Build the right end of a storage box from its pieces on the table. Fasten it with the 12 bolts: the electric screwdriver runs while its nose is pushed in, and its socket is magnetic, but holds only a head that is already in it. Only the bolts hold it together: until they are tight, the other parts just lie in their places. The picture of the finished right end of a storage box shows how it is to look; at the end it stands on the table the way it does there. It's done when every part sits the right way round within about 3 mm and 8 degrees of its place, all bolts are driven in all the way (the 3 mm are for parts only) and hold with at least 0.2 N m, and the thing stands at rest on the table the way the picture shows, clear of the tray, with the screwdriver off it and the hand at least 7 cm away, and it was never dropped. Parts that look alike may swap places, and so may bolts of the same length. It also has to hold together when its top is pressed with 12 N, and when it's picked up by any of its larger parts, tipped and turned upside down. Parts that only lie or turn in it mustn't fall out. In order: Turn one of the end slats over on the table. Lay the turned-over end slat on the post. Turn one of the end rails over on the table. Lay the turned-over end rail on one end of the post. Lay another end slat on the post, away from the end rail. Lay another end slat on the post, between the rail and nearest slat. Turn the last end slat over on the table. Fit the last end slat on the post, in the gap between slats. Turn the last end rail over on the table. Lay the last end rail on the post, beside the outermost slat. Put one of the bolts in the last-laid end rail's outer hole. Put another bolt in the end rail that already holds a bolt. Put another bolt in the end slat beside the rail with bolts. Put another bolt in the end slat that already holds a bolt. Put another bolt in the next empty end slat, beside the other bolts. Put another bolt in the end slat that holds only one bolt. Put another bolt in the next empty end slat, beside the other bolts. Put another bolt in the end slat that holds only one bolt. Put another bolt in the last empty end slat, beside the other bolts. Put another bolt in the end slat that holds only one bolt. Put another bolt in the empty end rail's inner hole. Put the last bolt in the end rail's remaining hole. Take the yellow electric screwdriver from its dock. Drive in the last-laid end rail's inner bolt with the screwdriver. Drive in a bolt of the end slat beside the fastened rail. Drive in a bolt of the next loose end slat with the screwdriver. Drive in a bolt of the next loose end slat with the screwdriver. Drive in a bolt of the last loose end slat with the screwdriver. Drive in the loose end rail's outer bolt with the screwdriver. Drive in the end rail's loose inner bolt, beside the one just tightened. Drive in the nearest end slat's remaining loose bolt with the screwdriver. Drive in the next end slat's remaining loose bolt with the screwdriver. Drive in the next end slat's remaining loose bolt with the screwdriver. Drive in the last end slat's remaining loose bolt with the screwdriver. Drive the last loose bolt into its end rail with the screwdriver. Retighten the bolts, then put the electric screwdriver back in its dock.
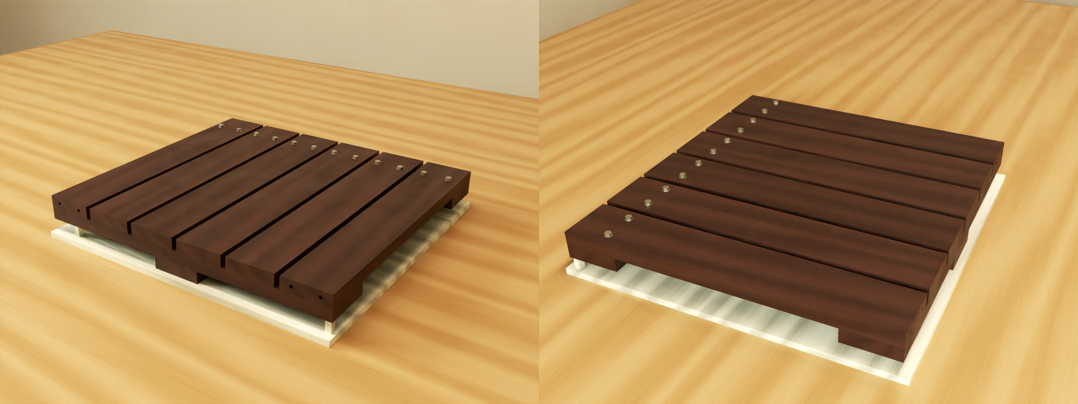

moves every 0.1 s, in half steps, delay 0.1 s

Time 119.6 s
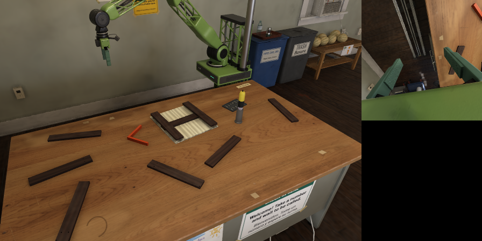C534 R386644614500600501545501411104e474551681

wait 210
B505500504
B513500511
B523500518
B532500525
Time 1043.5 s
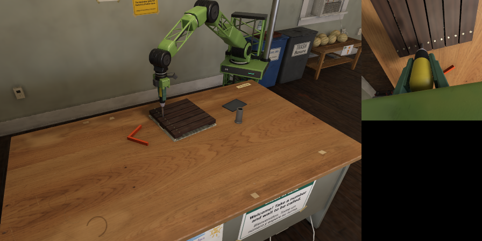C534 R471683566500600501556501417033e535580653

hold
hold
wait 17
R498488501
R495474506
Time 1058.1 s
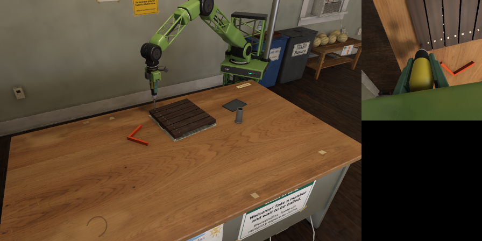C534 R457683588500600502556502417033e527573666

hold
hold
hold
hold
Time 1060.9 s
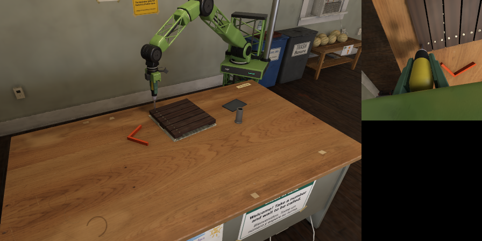C534 R457684588500600502556502417033e527573666

hold
R500512497
hold
R499510498
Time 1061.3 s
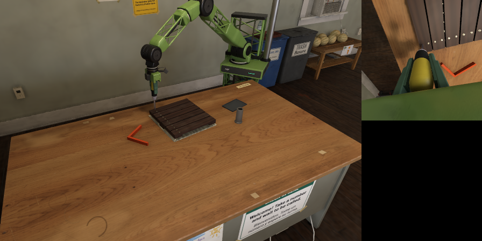C534 R457685588500600502556502417033e527573665

hold
hold
R502510499
hold
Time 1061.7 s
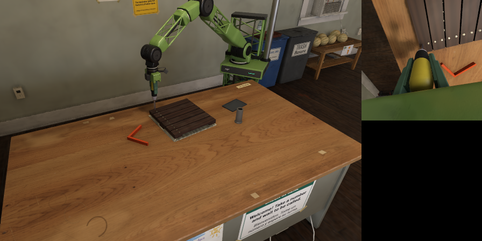C534 R457685588500600502556502417033e527573666

hold
R499512498
R502510499
hold
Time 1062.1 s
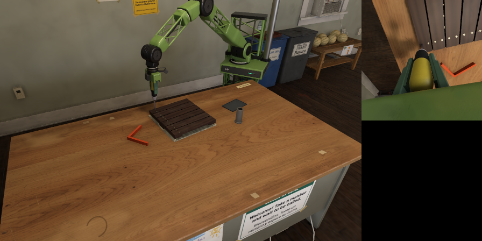C534 R457685588499600502556502417033e527573665

hold
hold
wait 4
R500508500
R500502500
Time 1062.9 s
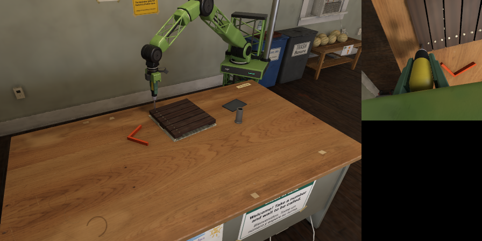C534 R457685588499600502556502417033e527573666

R500496500
R502494499
R502494499
hold
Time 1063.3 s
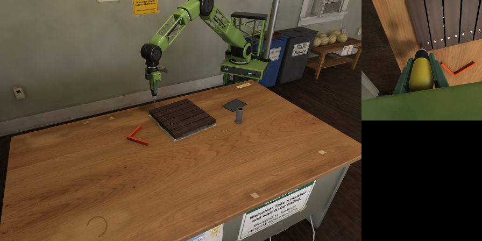C534 R457684588500600501556501417033e527572666

R500494500
hold
hold
hold
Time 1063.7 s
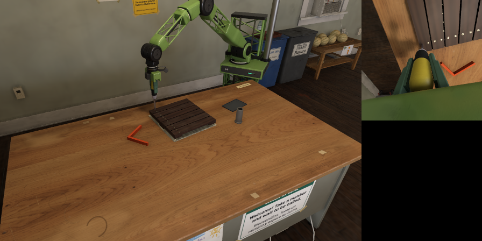C534 R457683588500600501556501417033e528572666

hold
hold
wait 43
R502488496
R506474491
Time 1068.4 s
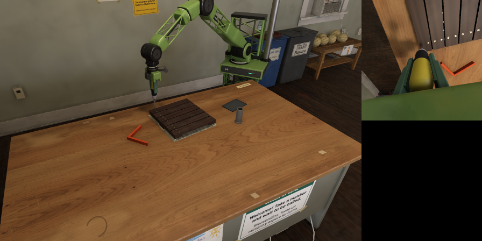C534 R457683588500600501556501417033e527572666

R512478482
R518498470
R518512473
R509514489
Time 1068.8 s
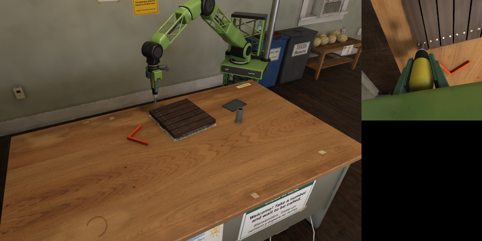C534 R460680584500600501556501417033e529572664

R500508500
R498508501
R500504500
hold
